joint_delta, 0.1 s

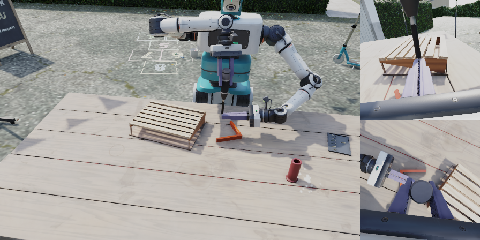R joints 110 18 -84 106 -88 91 -106, 438 2 280, 33 9 -94, 26 -97 0, 36. L joints 35 43 -58 90 -38 50 -97, 434 11 100, 0 -99 -11, -100 0 0, 2. Torso joints 317. Base. Camera 1634 -20 875, -82 -13 -56, -15 99 0

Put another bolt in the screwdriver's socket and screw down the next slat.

R499499500501499498497484 L500500501500501500500498 B500500500
